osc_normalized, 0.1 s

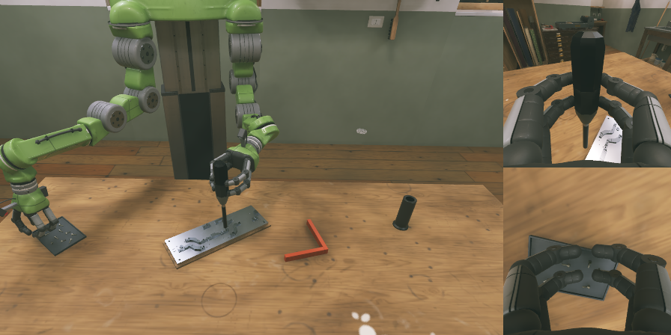R 489 -521 33, 11 -7 -99, -57 -82 0, 11, tips 18 -14 131, 18 13 131, -18 13 130, -18 -13 130. L 643 15 238, 75 -64 -18, -65 -76 1, 27, tips 18 21 146, 18 -22 146, -18 -22 146, -18 21 146. Base. Camera 1292 -64 717, -81 20 -55, 23 97 1

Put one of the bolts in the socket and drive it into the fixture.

[0.001, -0.002, -0.008, 0.000, 0.000, 0.000, 0.82, 0.000, 0.000, 0.000, 0.000, 0.000, 0.000, 0.000, 0.000, 0.000, 0.000, 0.000, 0.000, -0.006, -0.143, -0.017, -0.007, -0.012, -0.023, 0.80, 0.000, 0.000, 0.000, 0.000, 0.000, 0.000, 0.000, 0.000, 0.000, 0.000, 0.000, 0.000, 0.000, 0.000, 0.000]
